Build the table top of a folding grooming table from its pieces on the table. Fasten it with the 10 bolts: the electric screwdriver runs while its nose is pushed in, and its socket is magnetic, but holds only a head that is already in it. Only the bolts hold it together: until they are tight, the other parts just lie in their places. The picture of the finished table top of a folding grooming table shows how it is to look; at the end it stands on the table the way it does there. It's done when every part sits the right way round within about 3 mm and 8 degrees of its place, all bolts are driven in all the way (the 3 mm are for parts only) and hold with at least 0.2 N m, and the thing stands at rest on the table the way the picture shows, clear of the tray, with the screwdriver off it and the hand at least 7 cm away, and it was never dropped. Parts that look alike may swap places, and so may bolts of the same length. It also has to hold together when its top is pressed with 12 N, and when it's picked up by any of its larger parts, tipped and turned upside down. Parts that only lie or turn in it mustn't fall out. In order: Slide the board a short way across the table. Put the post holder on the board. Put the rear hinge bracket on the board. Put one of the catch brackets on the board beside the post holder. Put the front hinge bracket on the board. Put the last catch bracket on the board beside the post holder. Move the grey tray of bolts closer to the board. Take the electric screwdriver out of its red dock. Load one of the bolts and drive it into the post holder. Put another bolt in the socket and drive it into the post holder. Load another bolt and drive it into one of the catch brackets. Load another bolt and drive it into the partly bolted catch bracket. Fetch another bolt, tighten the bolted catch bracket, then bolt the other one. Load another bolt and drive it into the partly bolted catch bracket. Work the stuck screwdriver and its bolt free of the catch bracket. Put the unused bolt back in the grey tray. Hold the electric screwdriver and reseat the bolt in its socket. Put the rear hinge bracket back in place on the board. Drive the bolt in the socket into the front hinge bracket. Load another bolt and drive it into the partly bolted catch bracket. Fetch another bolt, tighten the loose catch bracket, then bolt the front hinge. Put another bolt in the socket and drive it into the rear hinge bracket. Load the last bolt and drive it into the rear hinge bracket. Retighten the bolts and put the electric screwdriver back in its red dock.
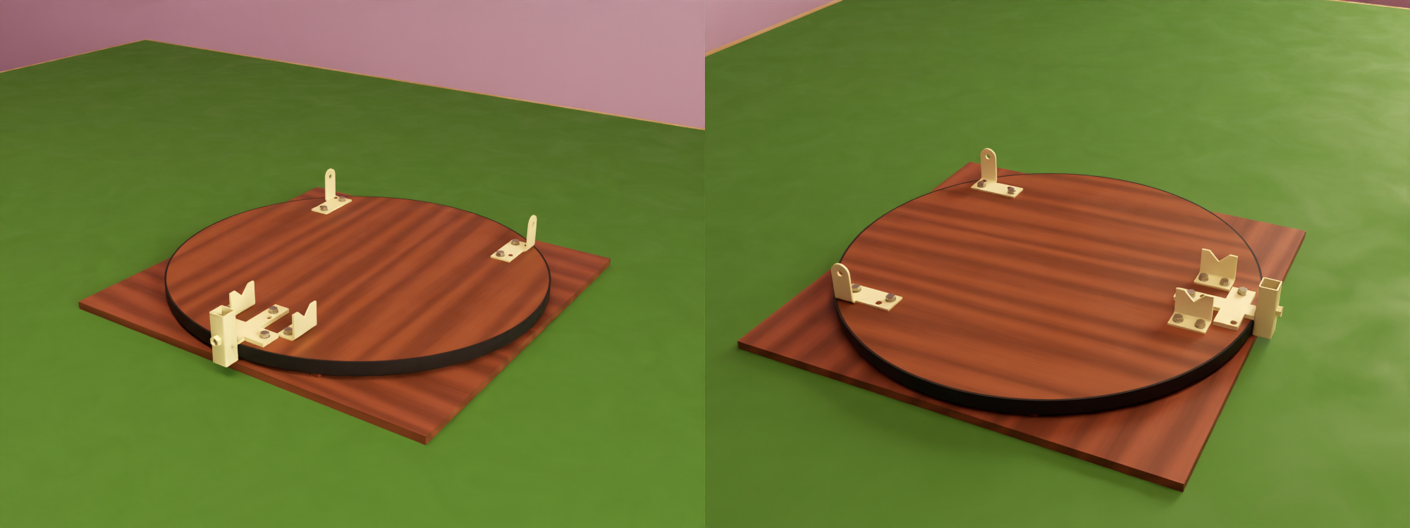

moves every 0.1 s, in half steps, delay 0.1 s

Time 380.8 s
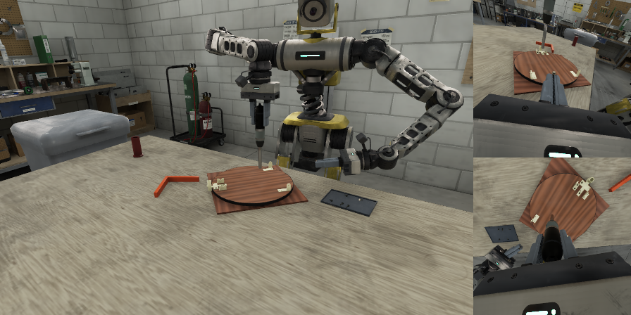C522 R519559468500600500413500550031e484497531 L563596469403515520520500598002e673552486

R598470503
R600472504
R598476503
R593478502
R583484501
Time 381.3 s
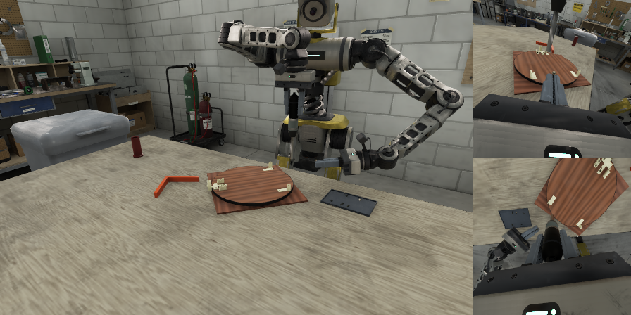C522 R545552469500600500413500550031e498493523 L563596469403515520520500598002e673552486

R573490501
R556496502
R537498500
R520500500
hold
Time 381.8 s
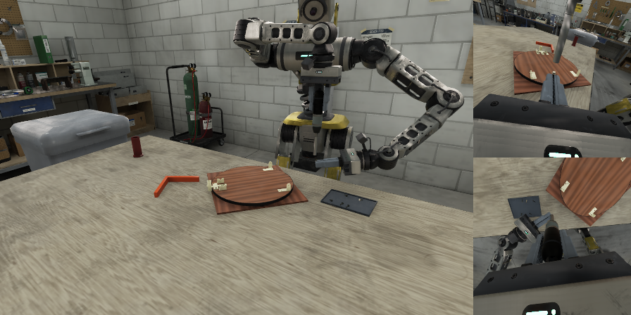C522 R563550469500600500413500550031e510492518 L563596469403515520520500598002e673552486

hold
hold
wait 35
R500500500
R498504501
R497510502
